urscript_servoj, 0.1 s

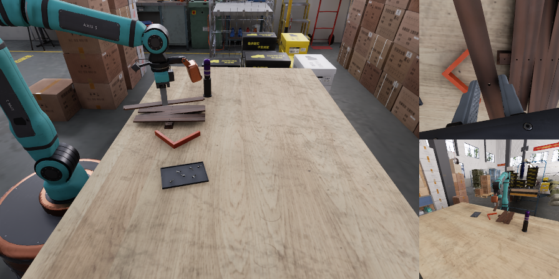R joints 2 -10 116 0 74 -8, 543 -16 145, 0 0 -100, -10 99 0, 28. Base. Camera 601 -898 572, 10 81 -58, 99 -14 -1
servoj([0.0331, -0.1765, 2.0183, -0.0001, 1.3002, -0.1385])
rq_move(190)
set_base([0.000, 0.000, 0.0000])

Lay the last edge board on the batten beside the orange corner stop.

servoj([0.0423, -0.1541, 2.1128, -0.0006, 1.1839, 0.0354])
rq_move(197)
